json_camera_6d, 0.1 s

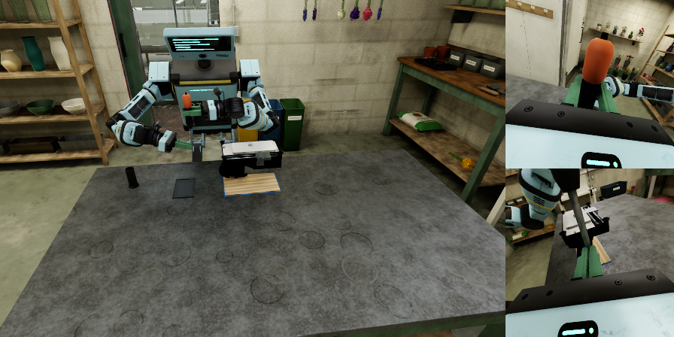R -276 -97 1291, 97 22 7, -6 53 -85, 2. L -274 -232 1202, -98 10 -18, -20 -52 83, 29. Base. Camera 1593, 0 -84 -54
{"right": {"position": [-0.276, -0.097, 1.291], "rotation": [0.224, -0.818, -0.530, -0.057, 0.531, -0.845], "gripper": 0.002}, "left": {"position": [-0.274, -0.232, 1.202], "rotation": [0.007, -0.845, -0.535, -0.204, -0.525, 0.826], "gripper": 0.029}, "base": [0.000, 0.000, 0.000]}

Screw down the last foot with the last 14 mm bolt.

{"right": {"position": [-0.276, -0.096, 1.291], "rotation": [0.217, -0.820, -0.529, -0.057, 0.531, -0.846], "gripper": 0.000}, "left": {"position": [-0.274, -0.231, 1.203], "rotation": [0.007, -0.845, -0.535, -0.205, -0.525, 0.826], "gripper": 0.001}, "base": [0.000, 0.000, 0.000]}
